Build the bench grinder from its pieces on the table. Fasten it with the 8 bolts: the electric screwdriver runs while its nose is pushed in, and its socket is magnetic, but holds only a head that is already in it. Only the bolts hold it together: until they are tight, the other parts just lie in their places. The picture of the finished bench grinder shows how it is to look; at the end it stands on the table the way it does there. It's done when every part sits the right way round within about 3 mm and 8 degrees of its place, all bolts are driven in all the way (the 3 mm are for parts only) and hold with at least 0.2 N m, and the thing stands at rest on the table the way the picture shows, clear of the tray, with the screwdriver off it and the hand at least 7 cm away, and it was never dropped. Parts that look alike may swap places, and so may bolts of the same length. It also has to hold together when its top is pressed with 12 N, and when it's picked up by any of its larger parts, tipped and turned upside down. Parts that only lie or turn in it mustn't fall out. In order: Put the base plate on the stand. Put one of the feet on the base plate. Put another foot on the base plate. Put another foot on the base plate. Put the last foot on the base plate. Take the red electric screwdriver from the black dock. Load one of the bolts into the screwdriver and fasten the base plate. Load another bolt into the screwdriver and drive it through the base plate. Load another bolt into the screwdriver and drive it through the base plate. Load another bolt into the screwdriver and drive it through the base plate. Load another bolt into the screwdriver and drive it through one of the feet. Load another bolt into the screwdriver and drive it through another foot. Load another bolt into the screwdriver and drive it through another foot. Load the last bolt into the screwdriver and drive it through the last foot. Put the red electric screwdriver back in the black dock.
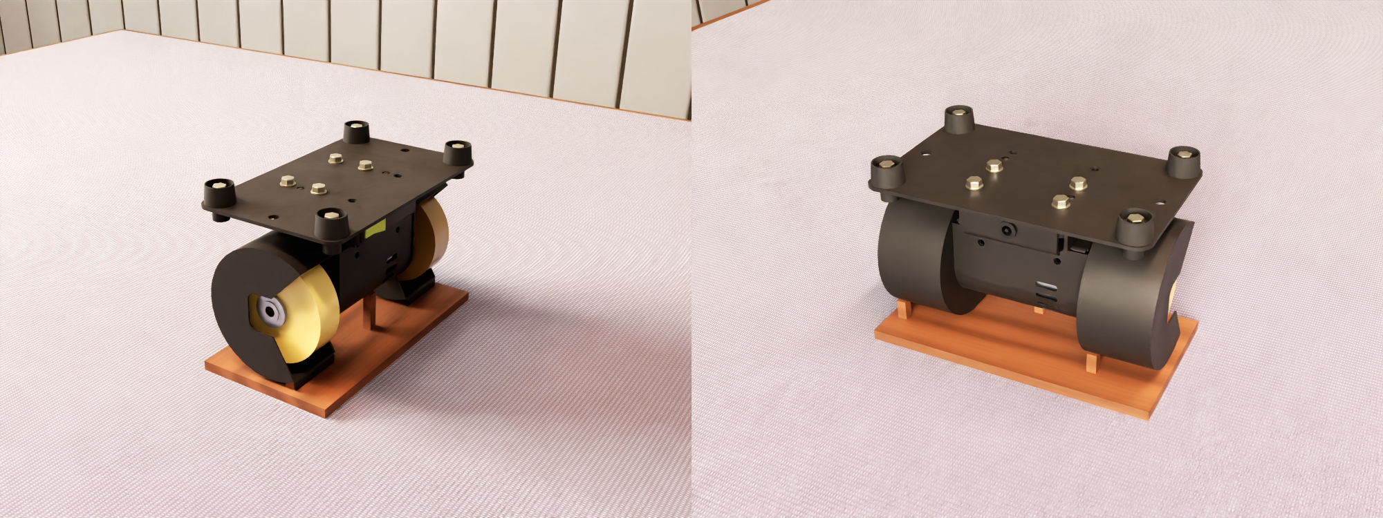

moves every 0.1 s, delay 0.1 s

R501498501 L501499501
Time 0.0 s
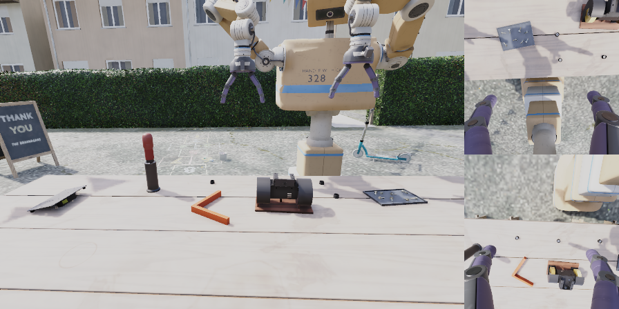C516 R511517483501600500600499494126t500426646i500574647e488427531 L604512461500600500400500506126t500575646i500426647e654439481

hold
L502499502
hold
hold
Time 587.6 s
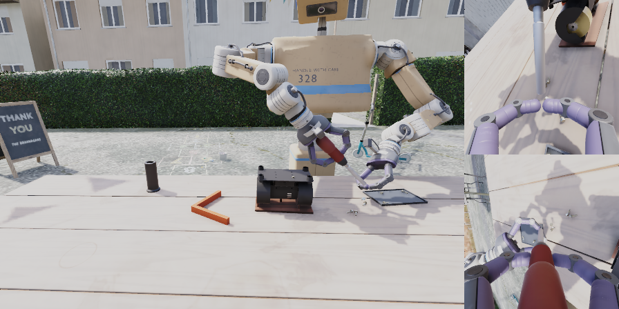C516 R576555416569572498428569506023t500480630i500519630e498485463 L598578412438558447465540585002t500510627i500491628e689534481

R499497501 Lt500502502
R497494501 Lt500502502
R494490501 Li500499501
R488484503500500502500
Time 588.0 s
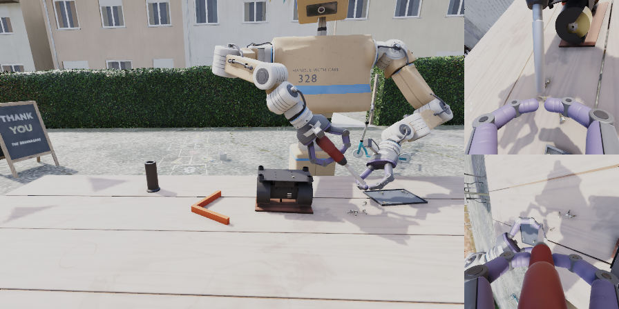C516 R575554415569572498428569506023t500480630i500519630e496484463 L598578412438558447465540585007t500512630i500489630e689534481

R482477504501500505500
R477469504501500508500 L500499501
R475462504501499512500 L500499500499501499500
R475459504501499515500 L501498501496505495500
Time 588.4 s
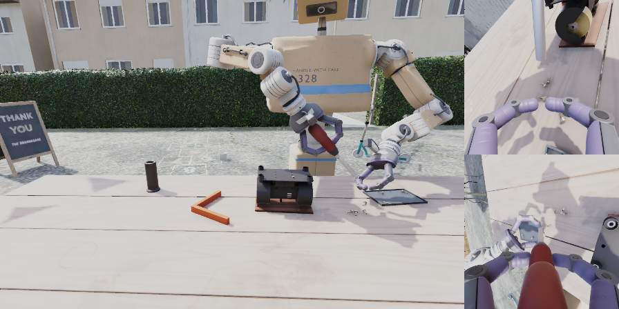C516 R566544416563578498422563506023t500480630i500519630e493472465 L598578412438558447465540585007t500513630i500488630e689534481

R475459503501499518500 L503498503493509490500
R474461503501500519500 L506498505489515484500
R471463503501500519500 L507497506485521480500
R469469503502499519500 L508497507483525477500
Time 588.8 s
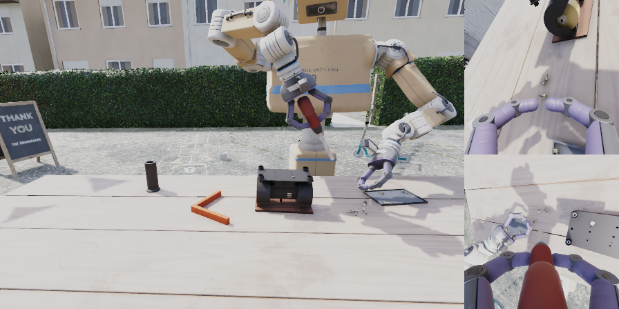C516 R554528417541591500409541507023t500480630i500519630e498454466 L599578413440562450489556582007t500513630i500488630e691530477

R467476503502499519500 L507497507482529475500
R466489502501500519500e526476503 L507498507482530475500
R467503501501500518500 L507498507482530476500
R473515502501500516500 L507498507482530476500
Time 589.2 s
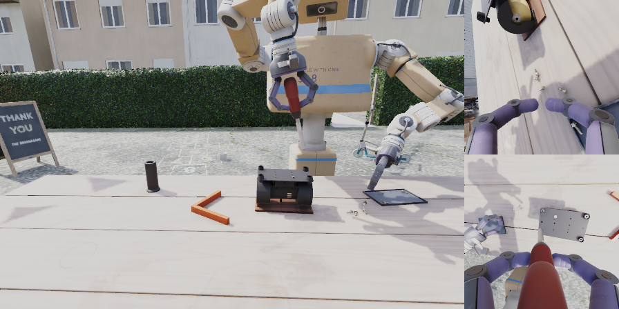C516 R539521418515599502401515507023t500480630i500519630e507444468 L602578416443570456543571556008t500513630i500488630e694521470

R482523502500500512500 L506498507483530477500e499479481
R489523502500500508500 L506497506484532477500
R494519502500500505500 L507497507485533478500
R498511502 L507496507486534480500
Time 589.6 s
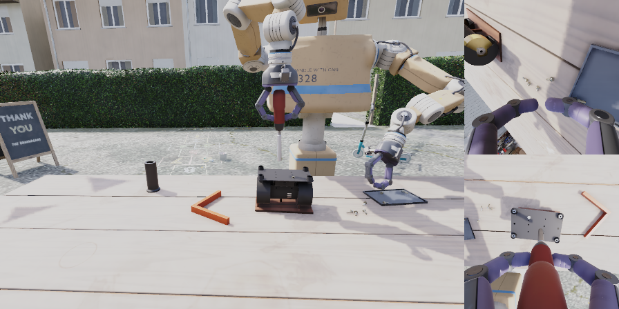C516 R532531418500600504400500507023t500480630i500519630e510448465 L606578419449577462582557507008t500513630i500488630e694513464

R500505502 L507497507486534481500
R500501502 L507498508487534481500
R500499502 L506499508487535480500
L505498507487535481500
